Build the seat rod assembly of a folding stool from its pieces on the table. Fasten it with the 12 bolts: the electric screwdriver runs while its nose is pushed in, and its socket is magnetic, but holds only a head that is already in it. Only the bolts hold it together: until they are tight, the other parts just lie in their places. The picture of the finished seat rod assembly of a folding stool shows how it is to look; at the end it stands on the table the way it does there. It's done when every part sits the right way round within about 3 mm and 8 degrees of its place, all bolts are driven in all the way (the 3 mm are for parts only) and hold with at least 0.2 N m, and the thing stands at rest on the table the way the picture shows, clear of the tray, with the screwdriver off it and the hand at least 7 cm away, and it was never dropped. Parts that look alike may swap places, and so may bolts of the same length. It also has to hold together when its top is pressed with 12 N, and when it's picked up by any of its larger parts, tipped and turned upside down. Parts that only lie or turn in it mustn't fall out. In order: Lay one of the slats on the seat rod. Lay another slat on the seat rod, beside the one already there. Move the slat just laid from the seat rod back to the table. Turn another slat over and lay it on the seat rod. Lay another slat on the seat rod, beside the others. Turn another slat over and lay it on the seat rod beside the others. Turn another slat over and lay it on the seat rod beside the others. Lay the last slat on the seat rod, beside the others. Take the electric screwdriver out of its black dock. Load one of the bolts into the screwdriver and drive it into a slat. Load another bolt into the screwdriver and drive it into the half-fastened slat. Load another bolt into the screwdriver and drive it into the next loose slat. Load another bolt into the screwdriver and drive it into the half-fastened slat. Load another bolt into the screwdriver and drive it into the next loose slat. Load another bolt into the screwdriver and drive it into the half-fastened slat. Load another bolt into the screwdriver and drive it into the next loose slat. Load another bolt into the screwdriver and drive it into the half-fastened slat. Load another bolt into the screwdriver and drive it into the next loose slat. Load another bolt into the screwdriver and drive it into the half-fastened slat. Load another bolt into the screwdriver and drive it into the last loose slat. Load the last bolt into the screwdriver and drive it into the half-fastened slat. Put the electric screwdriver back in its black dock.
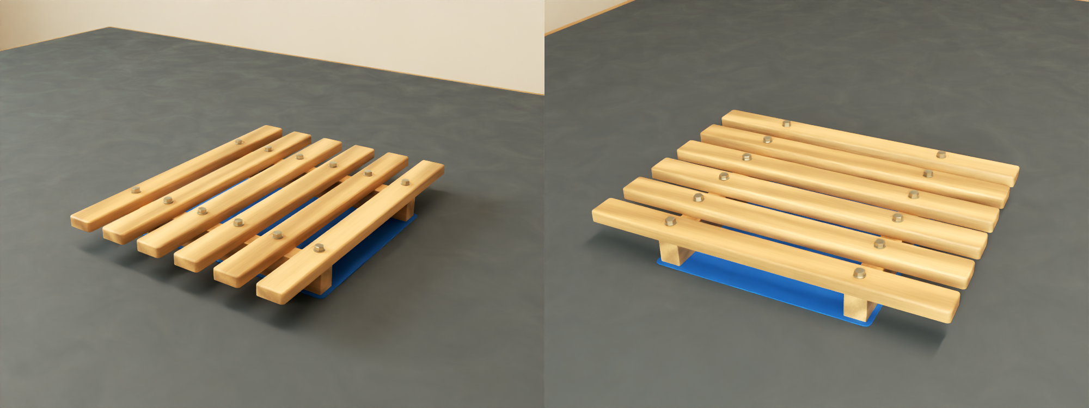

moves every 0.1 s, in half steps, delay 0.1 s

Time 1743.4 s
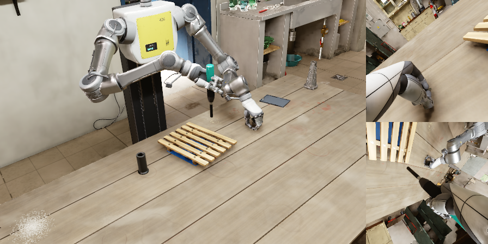C530 R527632538568531434550546573000t525583620i525577590m506549577r488546576e398629564 L574716603499600501441499581000t518459622i519438623m507453580r489457571e554673710

Lt501492497i502509496r500500497
Lt500495498i501506498m500500497r500500497
Lt500494498i501506498m500500497r500500497
Lt500493498m500500497r500500497
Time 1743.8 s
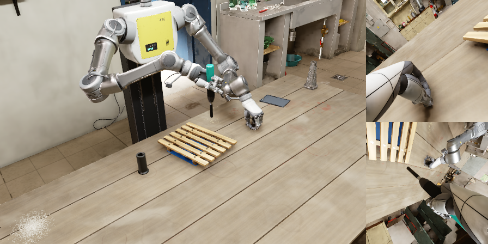C530 R527632538568531434550546573000t525583620i525577590m506549577r488546576e398629564 L574717603499600501441499581000t519455621i520442622m507453576r489457568e554673711

Lt500493497m500500497r500499497
Lt500493497i501506497m500500497r500499497
Lt500493497m500500497r500499497
L501494503t500493497m500500497r500499497
